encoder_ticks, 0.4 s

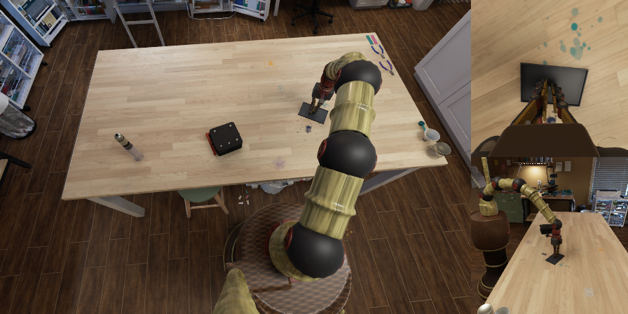R joints 24 60 18 55 0 47 -1, 719 -310 22, -1 0 -100, -39 -92 1, 8. Torso joints 271. Base. Camera 41 182 980, 41 -4 -91, -9 -100 0
2324,2731,2258,2670,2047,2580,2034,8,271,0,0,2048

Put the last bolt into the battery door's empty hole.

2322,2702,2260,2689,2047,2588,2035,6,271,0,0,2048
